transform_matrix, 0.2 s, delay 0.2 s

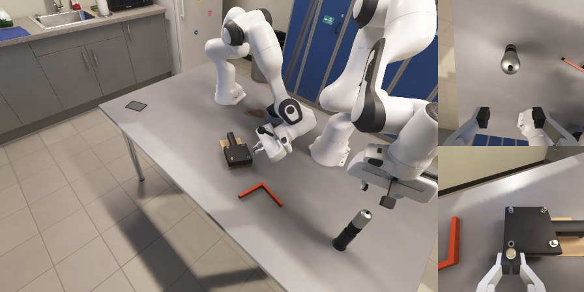R 369 146 101, 72 -44 -54, -53 -85 0, 4. L 405 603 282, 0 0 -100, 25 -97 0, 56. Camera 1023 556 841, -51 -51 -69, -72 69 2
right matrix: 0.456 -0.526 0.718 0.369 -0.283 -0.851 -0.443 0.146 0.844 -0.001 -0.537 0.101; gripper: 0.004
left matrix: 0.967 0.254 0.003 0.405 0.254 -0.967 0.001 0.603 0.003 0.000 -1.000 0.282; gripper: 0.056

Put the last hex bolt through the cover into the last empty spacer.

right matrix: 0.457 -0.526 0.717 0.372 -0.284 -0.851 -0.443 0.143 0.843 -0.002 -0.538 0.099; gripper: 0.000
left matrix: 0.967 0.254 0.003 0.405 0.254 -0.967 0.000 0.603 0.003 0.001 -1.000 0.282
